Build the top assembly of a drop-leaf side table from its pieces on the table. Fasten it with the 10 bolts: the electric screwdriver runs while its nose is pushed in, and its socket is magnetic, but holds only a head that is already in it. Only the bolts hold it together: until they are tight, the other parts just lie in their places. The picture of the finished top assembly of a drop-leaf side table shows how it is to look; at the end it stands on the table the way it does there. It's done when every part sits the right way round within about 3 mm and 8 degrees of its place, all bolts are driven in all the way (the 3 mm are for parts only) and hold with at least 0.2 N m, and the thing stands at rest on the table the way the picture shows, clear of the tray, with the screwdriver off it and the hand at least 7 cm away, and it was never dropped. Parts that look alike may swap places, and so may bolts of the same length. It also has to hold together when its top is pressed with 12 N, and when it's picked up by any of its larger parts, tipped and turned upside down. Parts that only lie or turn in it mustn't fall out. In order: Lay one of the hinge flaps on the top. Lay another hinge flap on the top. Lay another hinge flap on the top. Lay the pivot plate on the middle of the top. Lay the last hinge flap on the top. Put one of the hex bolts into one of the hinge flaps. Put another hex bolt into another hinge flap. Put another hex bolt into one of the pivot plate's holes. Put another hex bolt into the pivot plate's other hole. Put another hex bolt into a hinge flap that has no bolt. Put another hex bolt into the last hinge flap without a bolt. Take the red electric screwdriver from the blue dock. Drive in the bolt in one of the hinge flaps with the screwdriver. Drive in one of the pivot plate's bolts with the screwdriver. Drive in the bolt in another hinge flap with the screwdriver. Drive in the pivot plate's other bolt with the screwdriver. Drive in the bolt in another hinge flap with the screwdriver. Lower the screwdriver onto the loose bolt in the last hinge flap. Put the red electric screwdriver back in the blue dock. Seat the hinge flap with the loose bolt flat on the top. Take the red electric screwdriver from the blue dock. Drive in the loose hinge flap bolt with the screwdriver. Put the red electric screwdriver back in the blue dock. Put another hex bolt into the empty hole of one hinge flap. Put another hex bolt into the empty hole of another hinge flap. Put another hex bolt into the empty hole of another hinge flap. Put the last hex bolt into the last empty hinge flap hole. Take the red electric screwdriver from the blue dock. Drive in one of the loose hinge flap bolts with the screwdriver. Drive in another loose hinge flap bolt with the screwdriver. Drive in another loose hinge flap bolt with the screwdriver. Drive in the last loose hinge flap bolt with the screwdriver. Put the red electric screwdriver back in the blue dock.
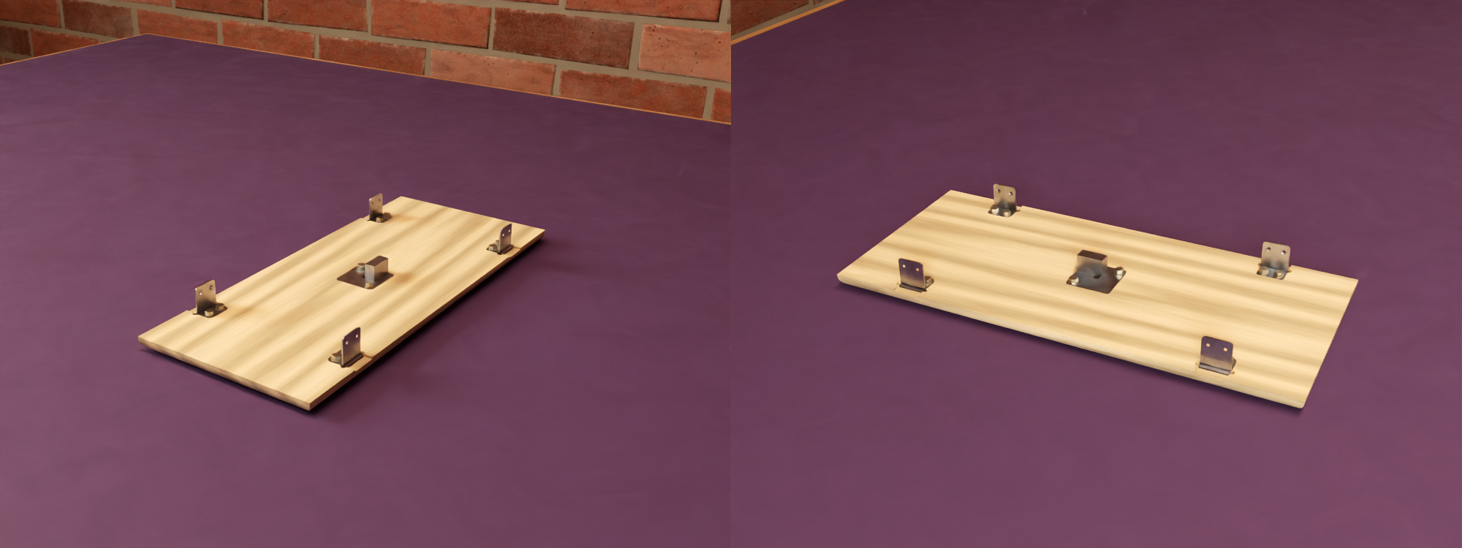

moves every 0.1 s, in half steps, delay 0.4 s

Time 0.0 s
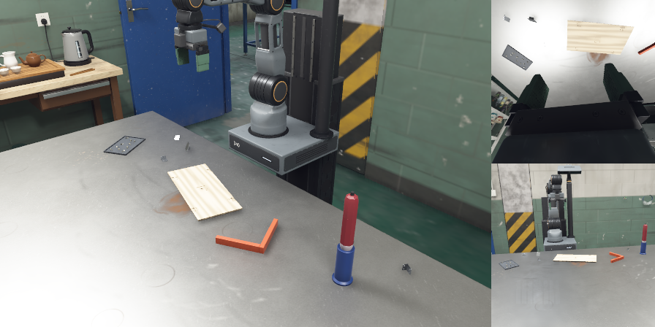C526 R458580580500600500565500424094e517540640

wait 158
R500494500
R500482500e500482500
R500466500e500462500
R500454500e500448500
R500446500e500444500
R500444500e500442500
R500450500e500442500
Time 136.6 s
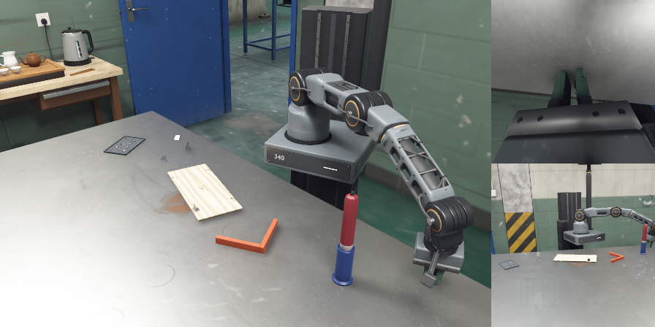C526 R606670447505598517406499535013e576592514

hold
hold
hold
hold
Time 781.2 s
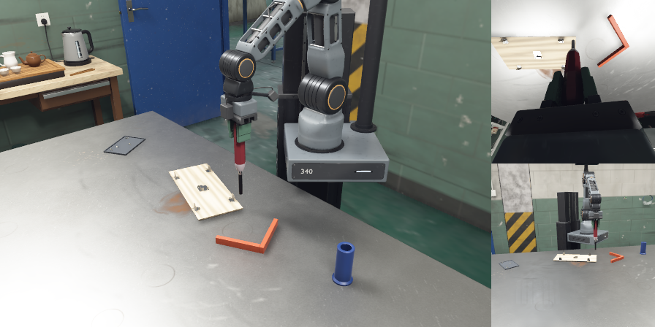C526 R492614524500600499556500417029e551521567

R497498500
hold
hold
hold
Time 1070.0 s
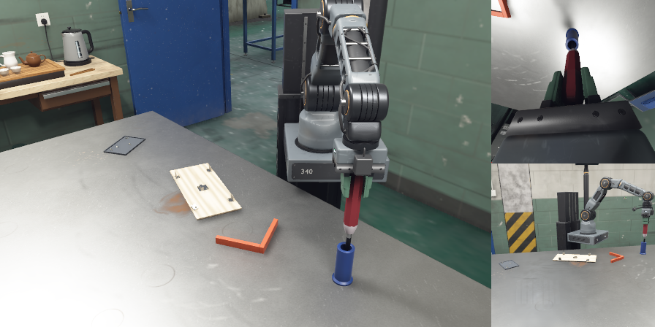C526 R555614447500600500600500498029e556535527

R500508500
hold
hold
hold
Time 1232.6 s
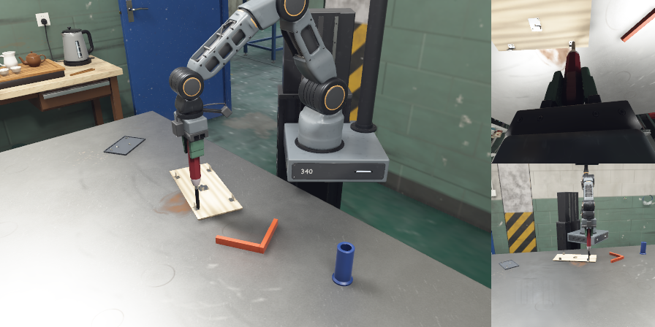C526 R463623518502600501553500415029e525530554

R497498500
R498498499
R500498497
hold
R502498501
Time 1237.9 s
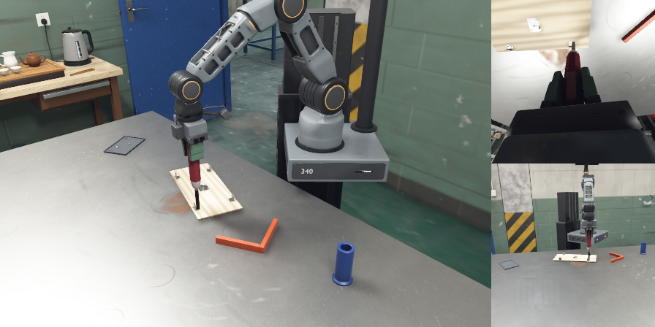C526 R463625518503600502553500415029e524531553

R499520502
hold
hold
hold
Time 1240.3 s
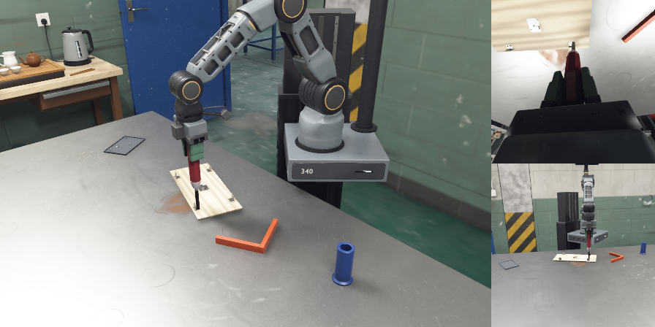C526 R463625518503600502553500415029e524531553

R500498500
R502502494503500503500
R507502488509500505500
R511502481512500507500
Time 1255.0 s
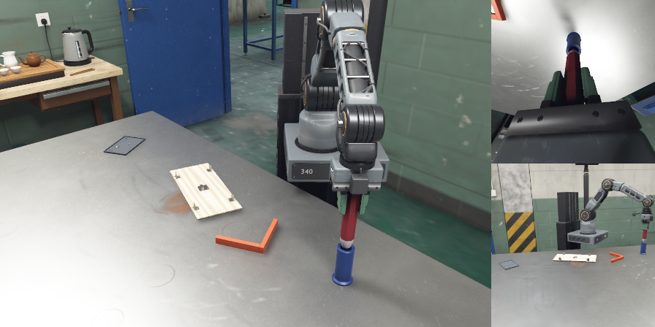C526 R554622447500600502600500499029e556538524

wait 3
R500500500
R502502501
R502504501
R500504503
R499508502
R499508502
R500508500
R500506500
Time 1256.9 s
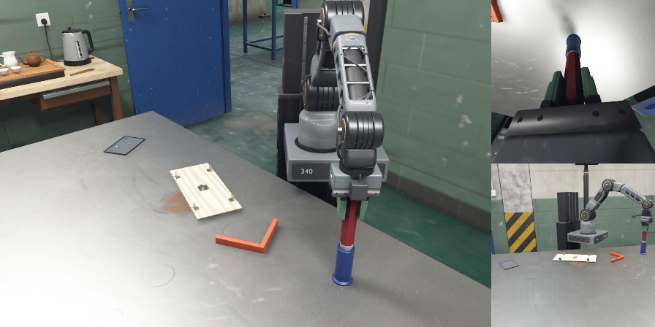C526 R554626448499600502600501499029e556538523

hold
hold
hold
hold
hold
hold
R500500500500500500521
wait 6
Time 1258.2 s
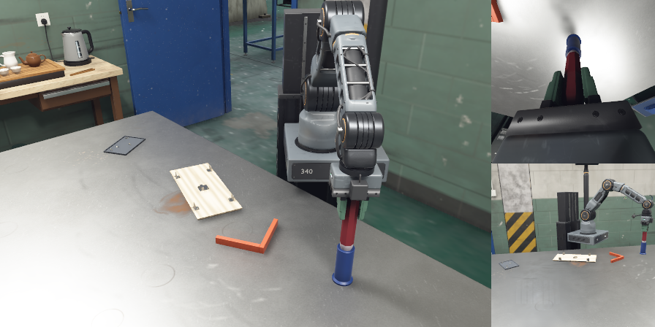C526 R554626448499600502600501499031e556538522

R502500501
R500496500
R501486498
R498470499
R498448499
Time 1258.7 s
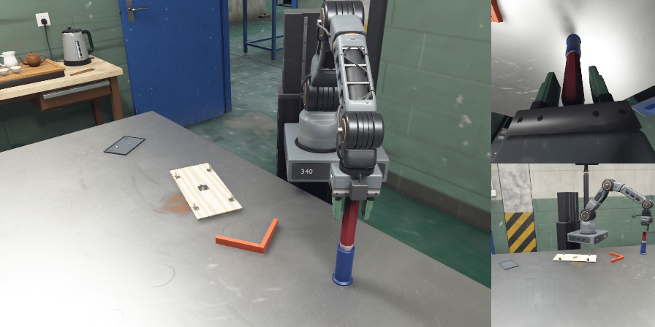C526 R554626448499600502600501499050e556538522

R497430500
R499422502
R499428502
R500450500
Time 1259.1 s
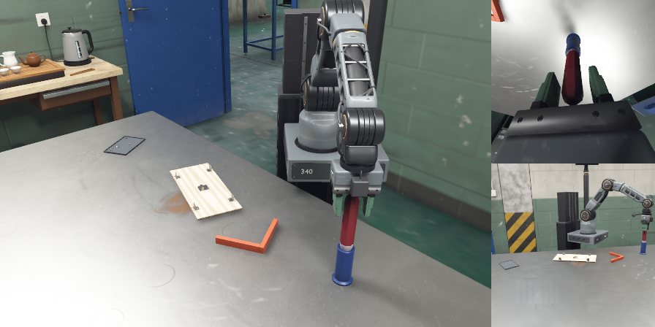C526 R554621447499600502600501499050e556537525

R501474498
R501490498
hold
hold
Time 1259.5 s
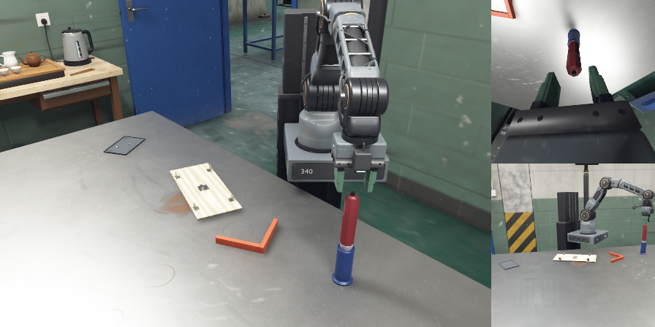C526 R554605448499600502600501499050e556534529

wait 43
R502498501
R502492501
R496486502500502500460
R478494505500506500500
R457508508500512500500
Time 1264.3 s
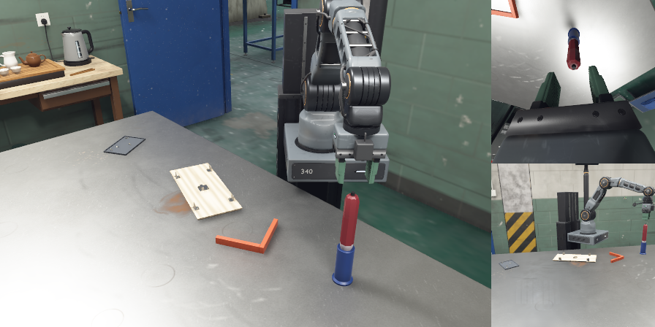C526 R554603447499600502600501499050e556534529

R437528507500518500500
R423544508500522500500
R419552510498524499500
R419550513497524500500
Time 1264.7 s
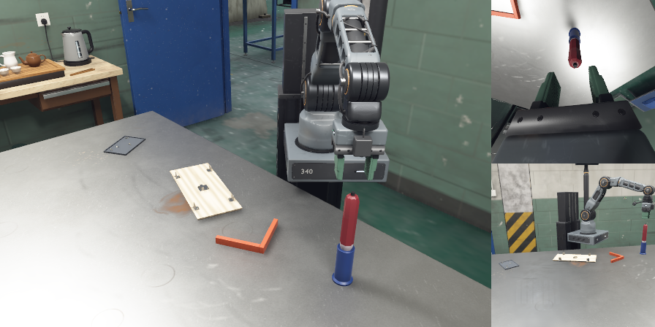C526 R553602448499600502600501496050e556533530

R422548512499524502500
R422548512500522500500
R420548514500522500500
R419548516499524502500
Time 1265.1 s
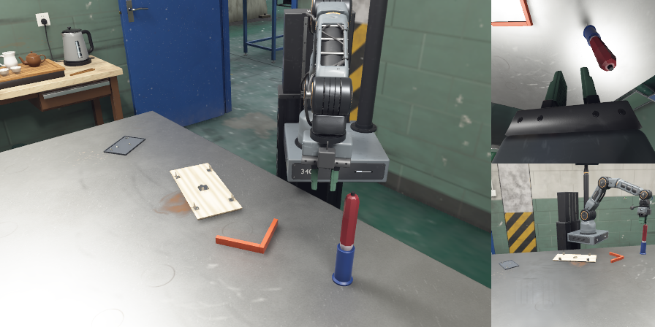C526 R535611450501600502598500479018e548535528

R422550512499524502500
R420554511499522502500
R423552511499522502500
R433550511499522502500
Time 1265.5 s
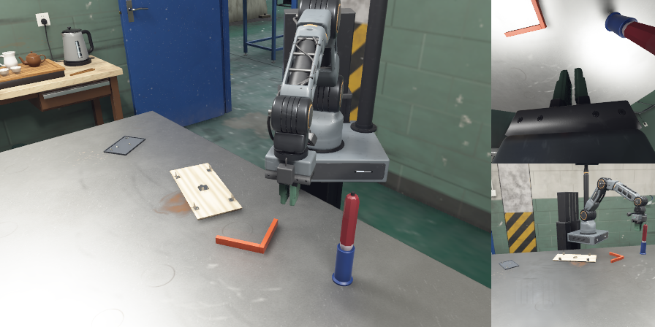C526 R518622453501600501593500462009e541538526

R451546508500516500500
R471540504500508500500
R487528500
R497518500
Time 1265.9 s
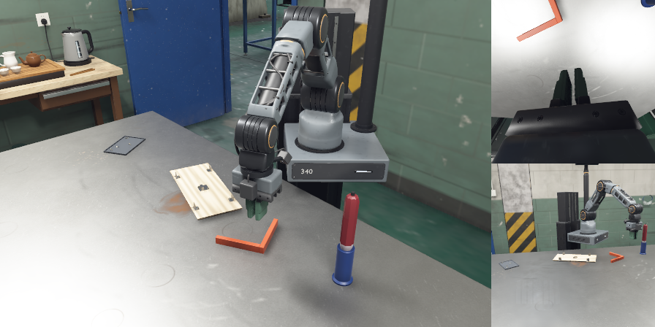C526 R501633456501600500585500447009e532544522

hold
hold
hold
hold
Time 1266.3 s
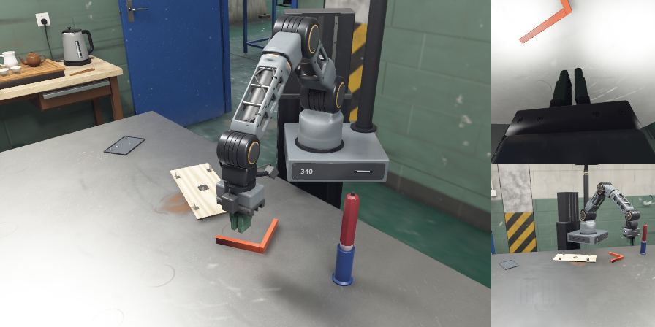C526 R495641457501600500582500442009e529547520

R500500500500502500500
hold
hold
B496500500
B488500500
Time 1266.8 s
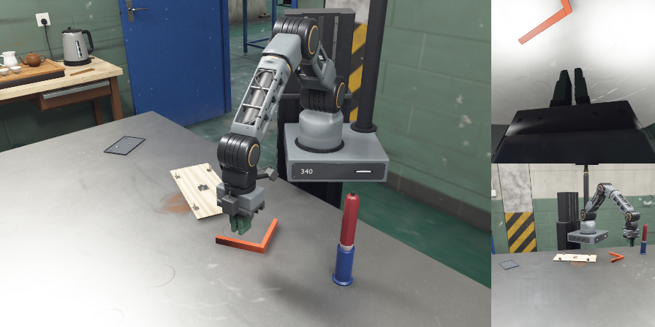C526 R496642457500600500581500442009e529547520

B479500500
B471500500
B462500500
B454500500
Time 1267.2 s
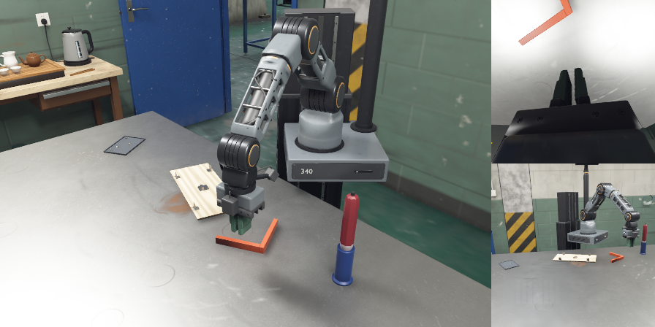C526 R496642459501600500581500442009e529547522

B447500501
B442500501
R503500500 B438500501
R500500500 B434500500
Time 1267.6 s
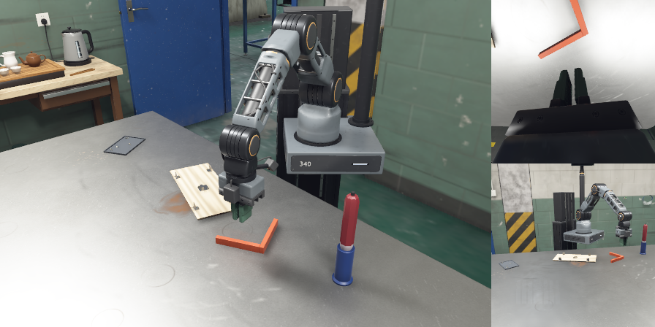C526 R496642475501600500581500442009e530547538

B431500500
B429500500
B431500501
R503502497 B431500501
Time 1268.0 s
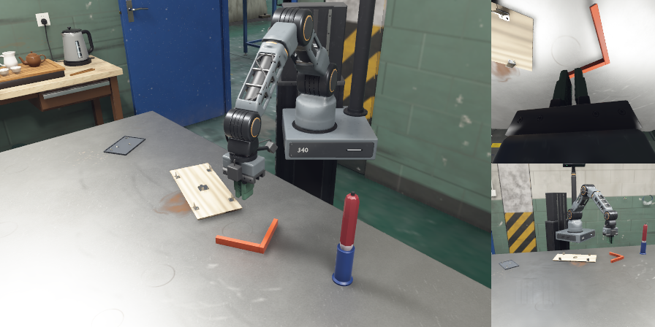C526 R497642501500600500581500442009e531547564

B434500501
R500500500 B437500500
B442500500
B448500500
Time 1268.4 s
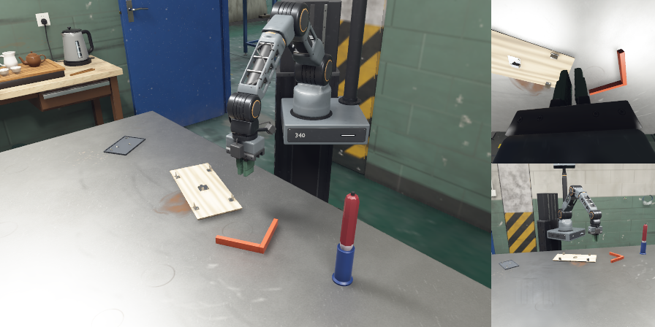C526 R498642531501600500581500442009e532547594

B455500500
B462500500
B471500501
B480500501
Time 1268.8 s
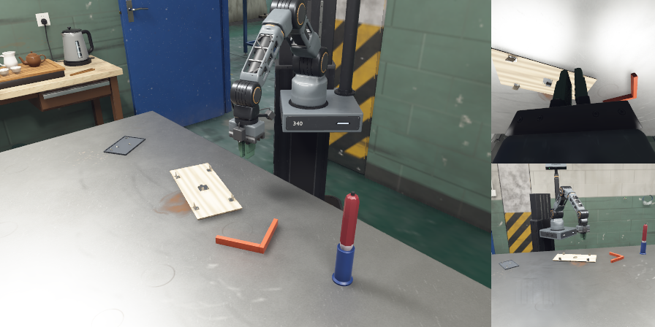C526 R499642554501600500581500442009e532547614

B489500500
B497500498
R494500500 B503500492
R484500507500502500500 B508500483
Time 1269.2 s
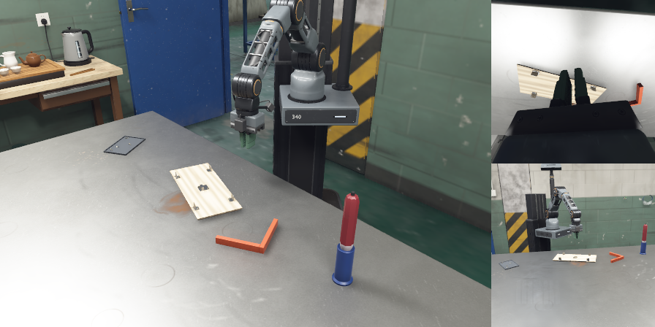C526 R499642570501600500582500442009e533547633

R470500514500506500500 B512500472
R465502518500508500500 B516499464
R466500521500508500500 B520499455
R467500521500508500500 B523499448
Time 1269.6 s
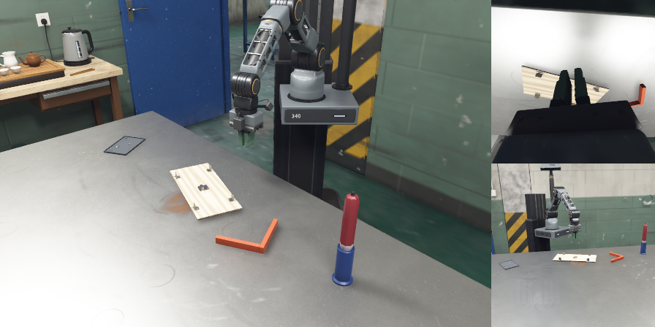C526 R495642571500600500580500440009e531547634

R472500520500508500500 B526499442
R474500519500508500500 B529498434
R478502520500506500500 B532498428
R480500522500506500500 B534498425
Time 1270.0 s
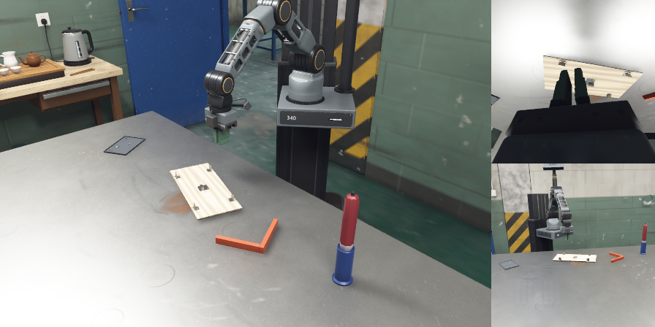C526 R471642578500600500567500426009e519547632

R487500516 B534497424
R489500513502504501500 B536497418
R490502514 B536497418
R496500507500502500500 B537497420
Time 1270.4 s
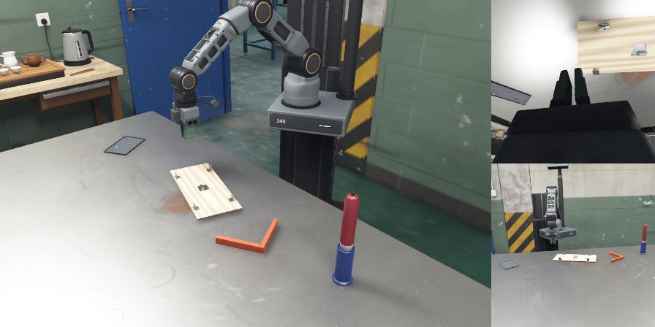C526 R442642591501600500546499411009e502547631

B536497420
R500500498 B535497422
R502500496 B534497424
R502500490500498500500 B532498430
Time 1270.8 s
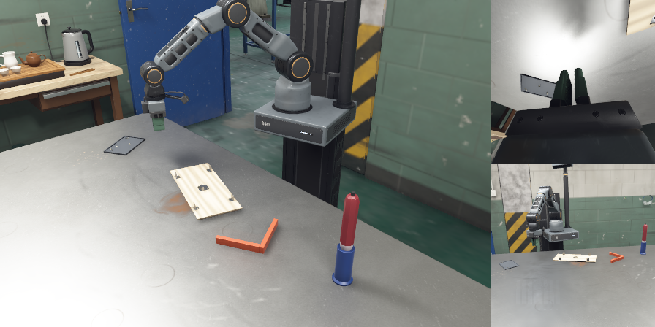C526 R418642608500600500524500403009e488548633

R503500484500496500500 B529498436
R503500479500494500500 B526498441
R504500479500494500500 B523498448
R502498473500494500500 B520499456
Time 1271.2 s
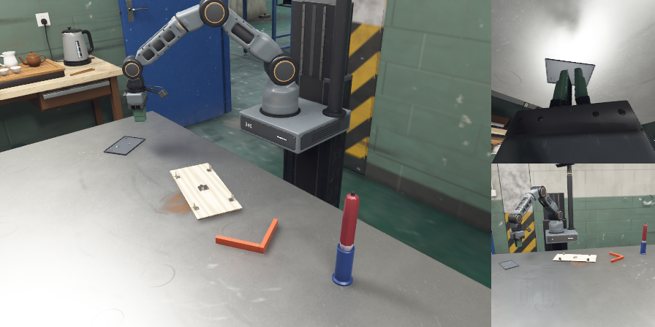C526 R397642630500600500498500400009e468548638

R501500466500494500500 B516499465
R504500463500494500500 B512499472
R503500465500492500500 B508499481
R502498463500492500500 B504499491
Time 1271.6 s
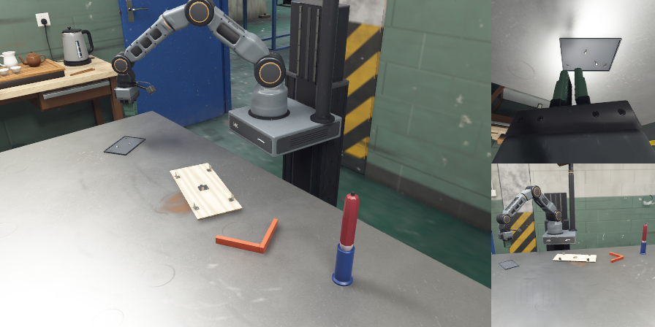C526 R386642642501600500486500401009e458548641

R501498461500492500500
R502500465500494500500
R501500478500496500500
hold
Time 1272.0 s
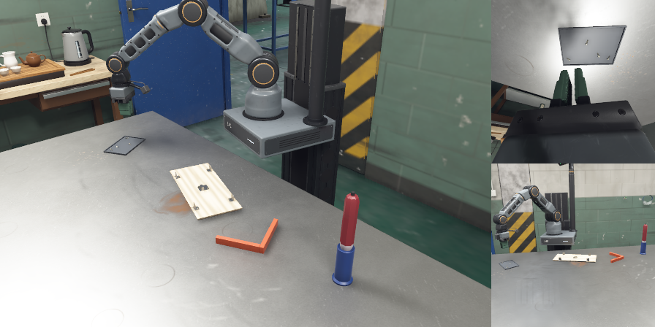C526 R383642641501600500486500401009e455547640

R499498498
R499500498
hold
hold
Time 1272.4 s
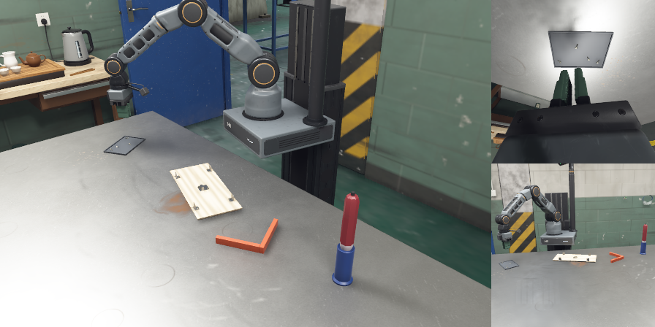C526 R383642636501600500489500401009e455547637

R502500499
hold
R498500501 B500500500
R498500501
hold
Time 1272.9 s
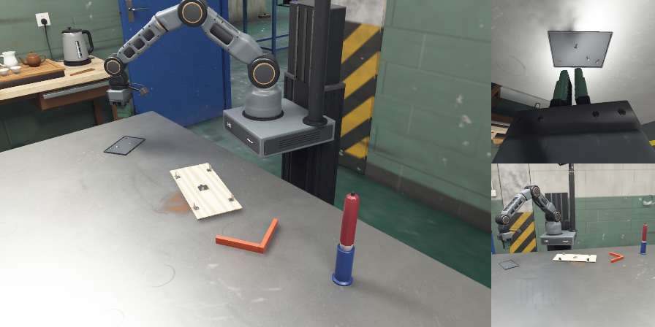C526 R383642636501600500489500401009e455547637

hold
E501500
E515500
E542500
E576500
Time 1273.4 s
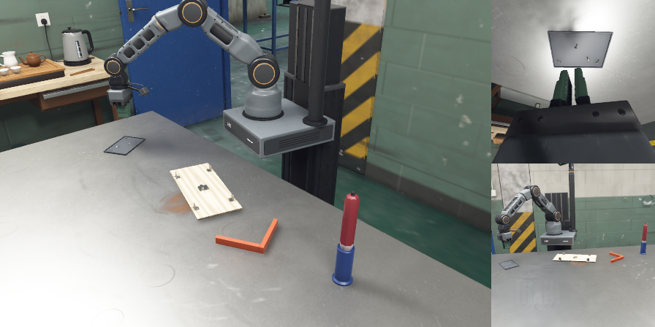C526 R383642636501600500489500401009e455547637

E607500
E626500
E631500
E620500
E595500
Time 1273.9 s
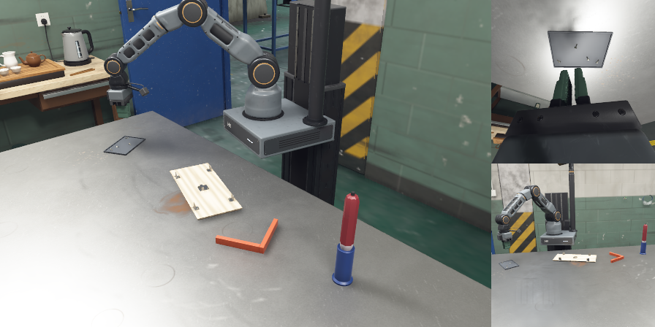C526 R383642636501600500489500401009e455547637

E560500
hold
hold
hold
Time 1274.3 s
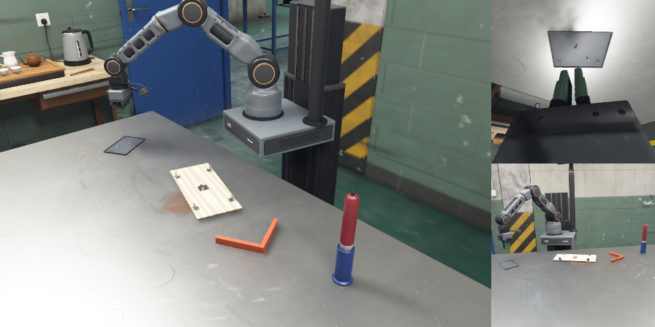C526 R383642636501600500489500401009e455547637

hold
hold
hold
hold
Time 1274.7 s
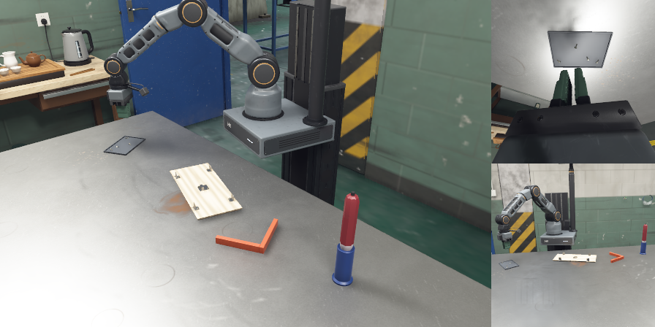C526 R383642636501600500489500401009e455547637

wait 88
R500500500500498500500
R500502500500490500500
R501506498501480498500
R504510498499464497500
R505514496499450497500
R505518496500442496500
R505518496502436497500
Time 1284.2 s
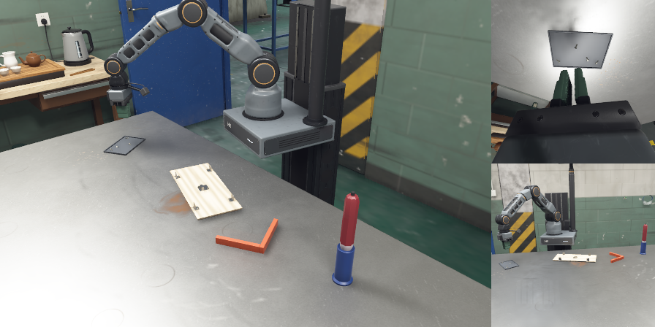C526 R383642636501600500497501400009e454548637

R505518496502434497500
R507518497502434497500
R504520498502434497500
R504520498504434498500
